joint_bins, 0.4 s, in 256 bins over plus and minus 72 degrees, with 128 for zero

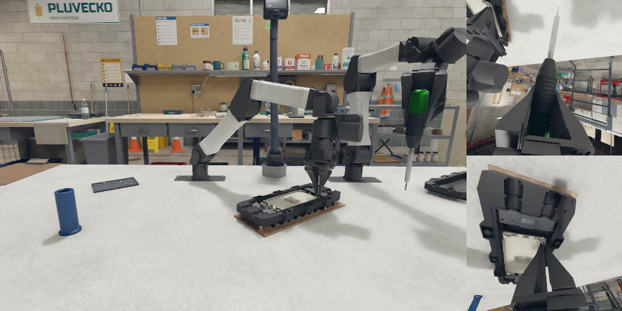R joints 55 47 52 78 105 82, 334 82 53, 24 -12 -96, 46 89 0, 6. L joints -11 -9 95 54 48 -39, 405 274 253, 60 -56 -57, 68 73 0, 35. Camera 1019 -143 312, -97 -3 -22, -3 100 0

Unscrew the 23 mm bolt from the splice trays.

127 121 141 107 120 63 0 128 128 128 128 128 128 85
